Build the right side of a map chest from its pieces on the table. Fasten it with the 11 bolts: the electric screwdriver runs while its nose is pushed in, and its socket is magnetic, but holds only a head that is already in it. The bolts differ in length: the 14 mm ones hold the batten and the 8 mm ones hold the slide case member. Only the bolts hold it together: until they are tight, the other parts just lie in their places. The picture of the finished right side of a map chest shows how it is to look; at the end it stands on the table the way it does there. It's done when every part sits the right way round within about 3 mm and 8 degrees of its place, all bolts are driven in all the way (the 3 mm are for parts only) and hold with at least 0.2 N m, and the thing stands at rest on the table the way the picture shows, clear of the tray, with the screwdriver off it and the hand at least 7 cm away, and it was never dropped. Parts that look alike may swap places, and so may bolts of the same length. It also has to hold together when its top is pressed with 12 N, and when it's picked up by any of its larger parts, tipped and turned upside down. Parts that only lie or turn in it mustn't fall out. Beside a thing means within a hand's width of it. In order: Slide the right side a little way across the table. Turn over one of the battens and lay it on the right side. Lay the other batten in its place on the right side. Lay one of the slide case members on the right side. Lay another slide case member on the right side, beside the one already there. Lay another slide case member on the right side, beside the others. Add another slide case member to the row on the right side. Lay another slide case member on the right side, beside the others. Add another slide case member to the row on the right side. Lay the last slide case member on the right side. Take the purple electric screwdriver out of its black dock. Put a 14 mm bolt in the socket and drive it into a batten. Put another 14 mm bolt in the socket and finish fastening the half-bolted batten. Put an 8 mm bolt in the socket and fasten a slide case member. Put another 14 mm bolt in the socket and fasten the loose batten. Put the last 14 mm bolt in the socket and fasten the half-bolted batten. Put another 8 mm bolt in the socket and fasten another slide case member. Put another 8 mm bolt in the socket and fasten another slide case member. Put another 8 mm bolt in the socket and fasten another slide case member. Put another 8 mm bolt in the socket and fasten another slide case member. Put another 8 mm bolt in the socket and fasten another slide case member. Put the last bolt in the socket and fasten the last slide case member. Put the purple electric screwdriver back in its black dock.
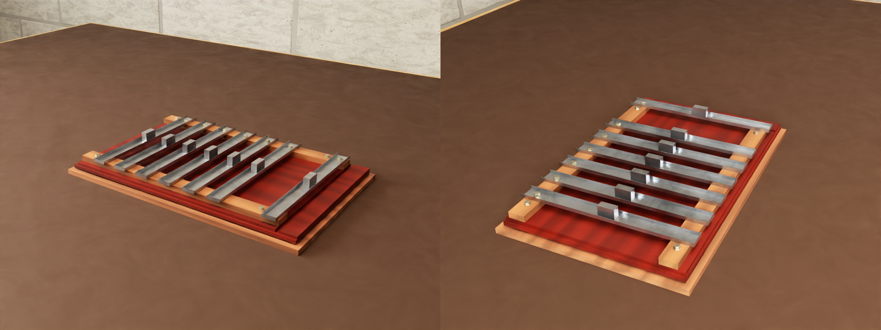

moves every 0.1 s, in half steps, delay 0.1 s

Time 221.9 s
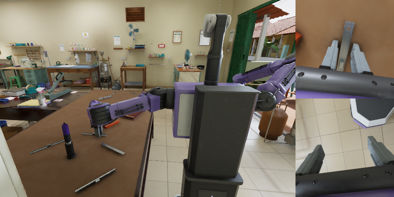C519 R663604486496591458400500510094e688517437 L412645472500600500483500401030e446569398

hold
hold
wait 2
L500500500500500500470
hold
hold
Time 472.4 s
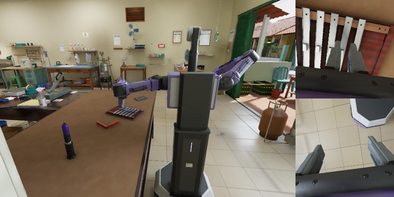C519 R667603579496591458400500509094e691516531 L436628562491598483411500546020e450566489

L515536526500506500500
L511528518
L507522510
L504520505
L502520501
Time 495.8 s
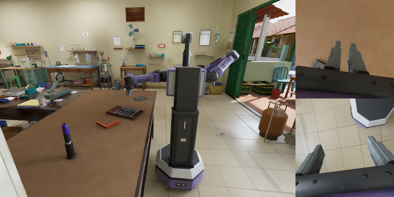C519 R676604658496590458401500510094e699517604 L444626642491598483411500546020e458566564

B577500498
B575500498
B573500499
B569500499
B564500499
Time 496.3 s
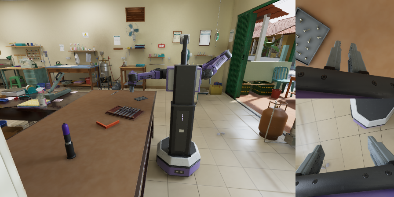C519 R680604695496590458401500510094e703517642 L449626680491598483412500547020e462566603

L500498497 B559500499
B554500499
B549500499
B543500499
B535500499
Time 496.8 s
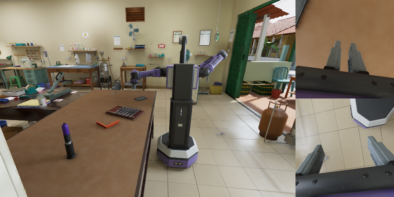C519 R684604722495590458401500511094e707517670 L452626708491598483412500547020e466566632

B528500499
R500498497 L499500494500500500500 B520500500
R498498499 B513500500
hold
hold
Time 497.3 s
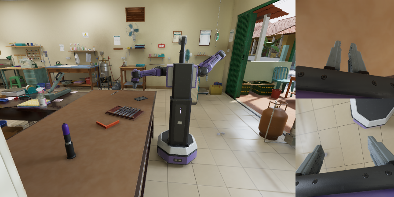C519 R685604734495590458401500511094e708517683 L453626720491598483412500547020e467566646

L500498497
hold
hold
hold
hold
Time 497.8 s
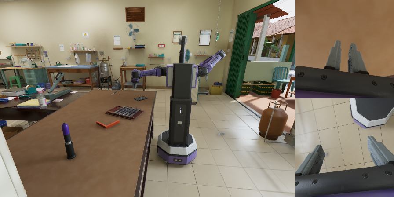C519 R685604734495590458401500511094e708517684 L453626719491598483412500547020e467566646

hold
hold
hold
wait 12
L497500500500502500540
L486496505498510499540
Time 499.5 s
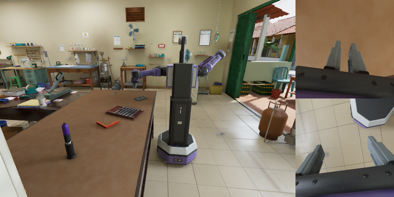C519 R685604734495590458401500511094e708517684 L453626719491598483412500547020e467566646

L468490509497522500540
L436484515494542501534
L406480522490562503500
L379476527489580504500
L365472533488590506500
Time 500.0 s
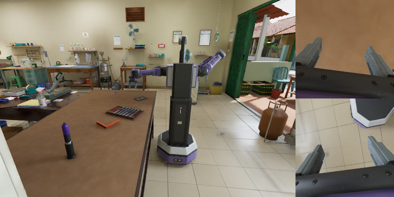C519 R685604733495591458401500511094e708517684 L444624721488598482423502564094e466563649

L357472537488596509500
L355474539488598509500
L356480541490598513500
L357484543493596512500e491496546
L369488541495586514500
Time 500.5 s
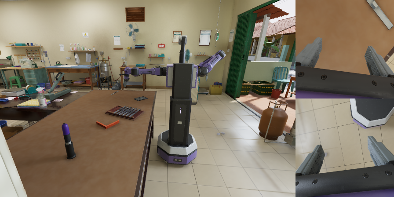C519 R685604734495591458401500511094e708517684 L415618728473595488481507598094e463560659

L385490536496574512500
L418494526497554510500
L445496516500536507500
L474498508501520506500
hold
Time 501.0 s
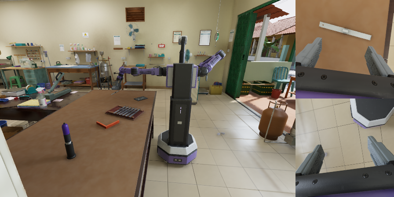C519 R685604734495591458401500511094e708517684 L393617735464593500530511595094e461560667

L497498500
hold
hold
hold
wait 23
L499502502500500500460
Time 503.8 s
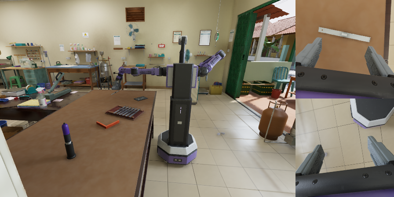C519 R685604734495590458401500511094e708517684 L391617735462593502533511594094e461561667

L488510503503500502460
L474522505508500506460
L451546508514502511460
L434566511519504512460
L432582511520506513481
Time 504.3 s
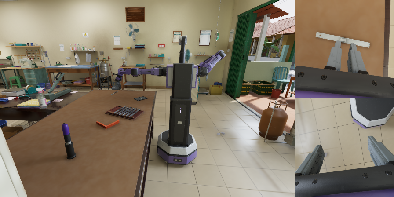C519 R685604733495591458401500511094e708517684 L386622736459591507533508594010e461562668

L439584511519506512500
L457572507513504510500
L474558505508502506500
L488540503
L494528501
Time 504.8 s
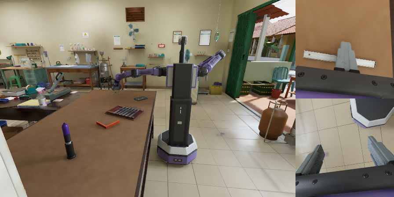C519 R685604734495591458401500511094e708517684 L376637738454587517536501593000e461566675

L500514500500500503500
hold
hold
hold
hold
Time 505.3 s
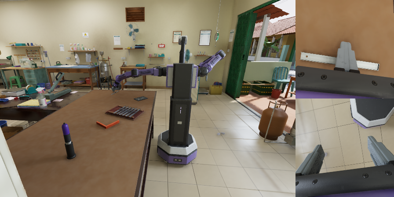C519 R685604734495590458401500511094e708517684 L376640738453586517536501593000e461567676

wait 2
L497504500
L497508500501500498500
L497510500
L500512500
L502510501
L502512501
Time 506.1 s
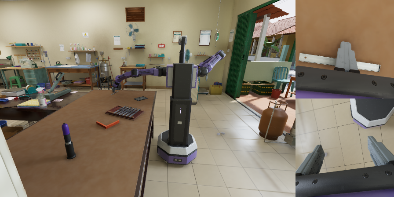C519 R685604734495590458401500511094e708517684 L375642738454587518536500593000e461567677

L501512498
L501510498
L500508497
L500500500
hold
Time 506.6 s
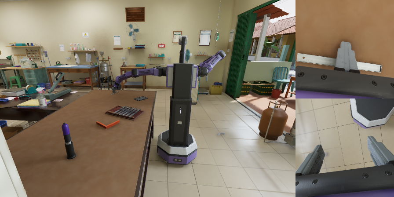C519 R685604733495591458401500511094e708517684 L375643738453586518536500593000e461567678

hold
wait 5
L500498500
hold
hold
hold
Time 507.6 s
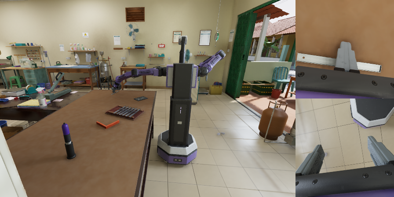C519 R685604734495590458401500511094e708517684 L375643738454587518536500593000e461567678

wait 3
L501500498
L504500498
L507500498
L514500495
L520500493
L528500489
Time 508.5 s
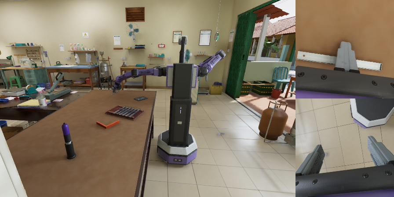C519 R685604734495590458401500511094e708517684 L377643738453587518536500593000e461567677

L534500485
L542500484
L545500484
L548500483
L545500484
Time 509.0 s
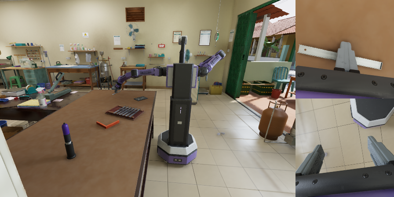C519 R685604734495590458401500511094e708517684 L385643735453587518535500593000e461567667

L541500486500500500500
L534500488
L527500491
L520500493
L512502494
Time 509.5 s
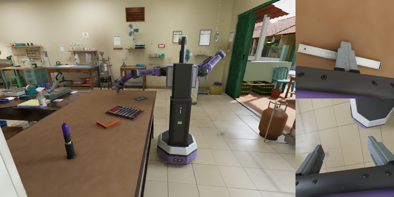C519 R685604733495590458401500511094e708517684 L392642732453586518536500593000e463566659

hold
hold
hold
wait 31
L500496500
L497488500
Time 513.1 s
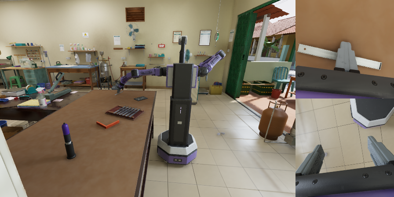C519 R685604734495590458401500511094e708517684 L393643732453586518536500593000e463565658

L494474501
L488458503498500499500
L489442502496500492500
L494430498492500481500
L508422493487500465500
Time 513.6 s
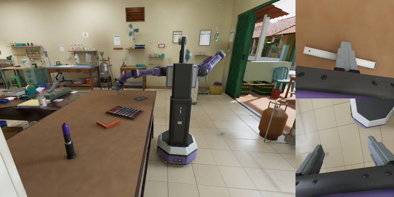C519 R685604733495591458401500511094e708517684 L392635732455588517536501593000e463564658

L521416488479500449500
L531418489477500440540
L533428490477500440540
L529446495483500452540
L520466497489500469540
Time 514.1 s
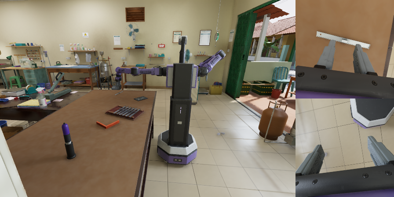C519 R685604734495591458401500511094e708517684 L396619730489599504536500593053e461560667

L511484498495500484539
hold
hold
hold
hold
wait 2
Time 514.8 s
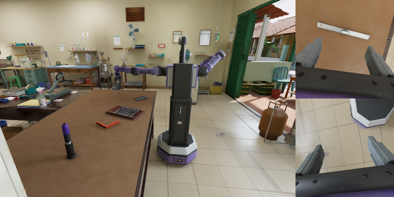C519 R685604734495590458401500511094e708517684 L398616730500600501536500593093e461560674

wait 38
L501500498500500500460
L500502497500492500460
L498506496500482500460
L496514492500464500477
L494524488500444500500
L493534482500426500500
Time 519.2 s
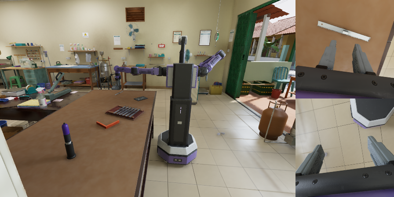C519 R685604733495591458401500511094e708517684 L397617729500600500527500596030e461560674

L493540480500412500500
L493544480500406500500e501504496
L493546480500404500500
L493550480500404500500
L492552481500404500500
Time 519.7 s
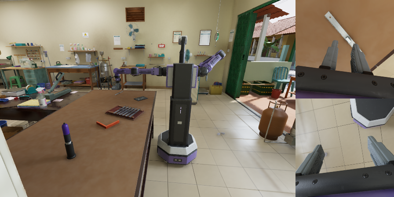C519 R685603733495591458401500511094e708517684 L396625725500600500467500594030e461561673

L492554481500406500500
L492554481500412500500
L494554485500428500500
L496552489500448500500
L498542493500470500500
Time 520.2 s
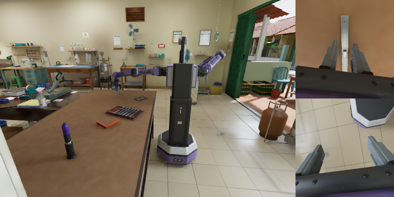C519 R685604734495591458401500511094e708517684 L395637721500600499416500554030e461564674

L498532496500486500500
L498518499
hold
hold
hold
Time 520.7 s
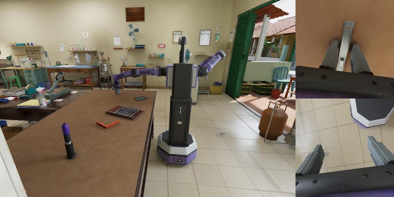C519 R685604734495591458401500511094e708517684 L394643720500600499409500542030e461566676

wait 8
L500502500
L498506499
L498508499
L498510499
L500510500
L500510500
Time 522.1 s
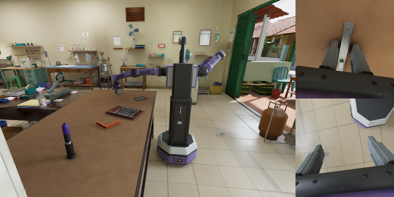C519 R685604734495590458401500511094e708517684 L394644720500600499409500543030e461566677

hold
L500500500
hold
hold
hold
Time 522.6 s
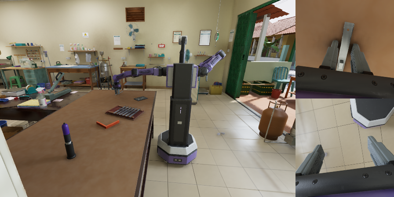C519 R685604734495590458401500511094e708517684 L394645720500600500409500542030e461566677

hold
hold
L500500500500500500470
hold
hold
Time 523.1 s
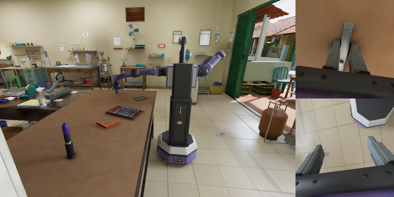C519 R685604733495591458401500511094e708517684 L394645720500600500409500543016e461566677

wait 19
L500496500
L500490500
L500478500
L503462500
L509448494
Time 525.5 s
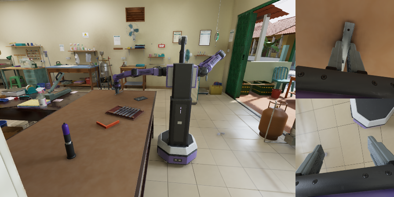C519 R685604734495590458401500511094e708517684 L394643720500600499410500543016e461566676

L525444487
L548448479
L580460468500502500500
L607470458500504500500
L627480451500504497500
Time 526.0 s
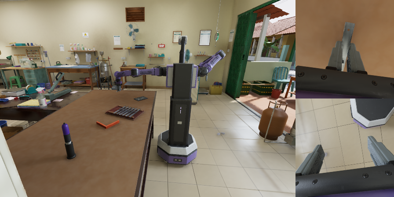C519 R685604734495590458401500511094e708517684 L403633716499600499410499543016e462563663

L629486449500504497500e543480387
L615494454
L592498462500502497500
L561502476
L534502485500502497500
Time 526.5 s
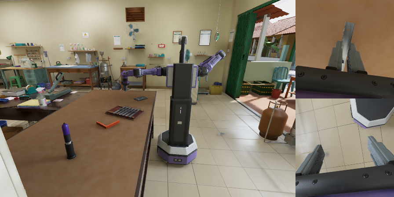C519 R685604733495590458401500511094e708517684 L426630707499600500411499545016e470560640

L515502494
hold
hold
hold
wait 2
B499500500
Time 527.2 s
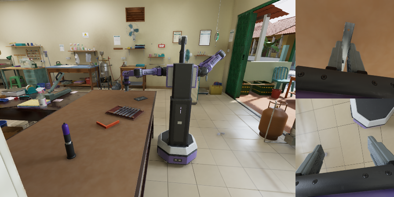C519 R685604733495591458401500511094e708517684 L429630706500600499411500546016e472559637

B494500500
B486500500
B476500500
B468500500
B460500501
